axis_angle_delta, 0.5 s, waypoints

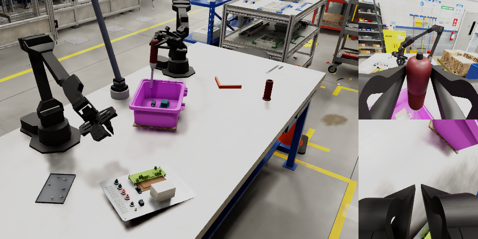R 334 -410 105, 14 52 -84, 56 66 50, 10. L 252 -22 343, -16 -98 -14, -99 16 1, 35. Camera 1162 -1195 852, -47 72 -52, 83 56 3

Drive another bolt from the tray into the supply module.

right position: -1.2 -8.9 -3.3; rotation: -0.49 -0.34 0.80 37.9
left position: -3.9 4.5 -4.7; rotation: 0.92 -0.28 -0.26 7.4; gripper: 2.5
